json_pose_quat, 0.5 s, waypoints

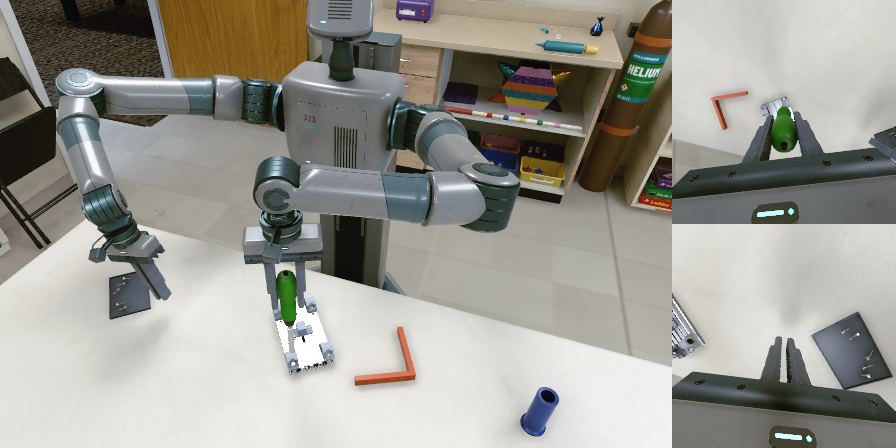R 567 -270 64, -3 26 -96, -1 -97 -26, 10. L 619 97 239, 0 0 -100, 43 -90 0, 36. Base. Camera 1135 379 889, -73 -27 -63, -35 94 1
{"right": {"position": [0.567, -0.270, 0.064], "rotation": [0.132, -0.991, 0.003, 0.016], "gripper": 0.010}, "left": {"position": [0.619, 0.097, 0.239], "rotation": [0.002, 0.976, 0.219, 0.000], "gripper": 0.036}, "base": [0.000, 0.000, 0.000]}

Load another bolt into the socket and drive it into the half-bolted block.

{"right": {"position": [0.581, -0.378, 0.048], "rotation": [0.001, -0.964, 0.264, 0.005]}, "left": {"position": [0.619, 0.097, 0.240], "rotation": [0.003, 0.976, 0.219, 0.000], "gripper": 0.026}}
